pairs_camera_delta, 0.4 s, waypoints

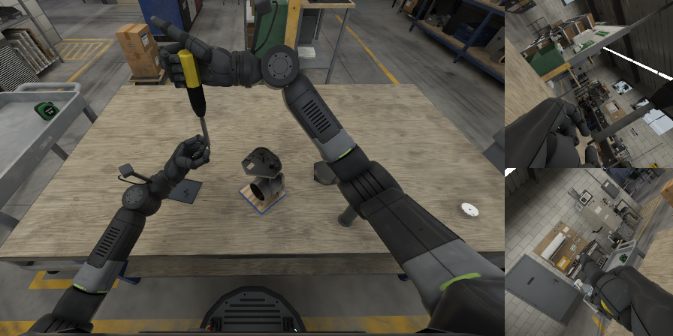R -171 -172 352, -82 45 -35, -57 -63 52, 0, tips 66 95 80, 22 47 75, 5 45 75, -12 45 75, -29 48 75. L -111 -56 554, 97 -25 -7, 16 79 -59, 6, tips 18 -32 106, 18 -62 107, 6 -44 70, -10 -40 63, -21 -40 56. Base. Head 0 50. Camera 1410, 0 -63 -78

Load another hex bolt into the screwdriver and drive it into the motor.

R: position x=+0 y=+0 z=-1 rotation rx=+0.1 ry=+0.2 rz=-0.2 thumb thumb_x=-1 thumb_y=+0 thumb_z=+1 index index_x=+0 index_y=+1 index_z=-3 middle middle_x=+0 middle_y=+0 middle_z=-4 ring ring_x=+0 ring_y=+0 ring_z=-3 little little_x=+0 little_y=+0 little_z=-1 | L: position x=-7 y=+1 z=+0 grip=+1 thumb thumb_x=+0 thumb_y=+1 thumb_z=+0 index index_x=+0 index_y=+0 index_z=+0 middle middle_x=+0 middle_y=+0 middle_z=+4 ring ring_x=+0 ring_y=+0 ring_z=+2 little little_x=+1 little_y=+1 little_z=+3 | base forward=+0 left=+0 turn_left=+0.0
